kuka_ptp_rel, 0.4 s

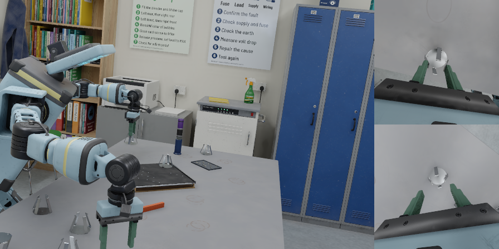R joints 116 83 -89 55 -88 87 42, 395 -750 110, 0 0 -100, -94 -33 0, 65. L joints 117 73 -87 96 -91 90 5, 490 473 127, 0 0 -100, -31 -95 0, 43. Torso joints 367. Base. Camera 343 -1749 649, 20 96 -20, 98 -18 11

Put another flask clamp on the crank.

R: PTP_REL {A1 -0.08, A2 -0.11, A3 -0.02, A4 -0.08, A5 0.04, A6 -0.09, A7 0.03}
L: PTP_REL {A1 1.83, A2 -3.89, A3 2.66, A4 5.05, A5 1.17, A6 4.42, A7 -8.01}
L: GRIP(32.9)
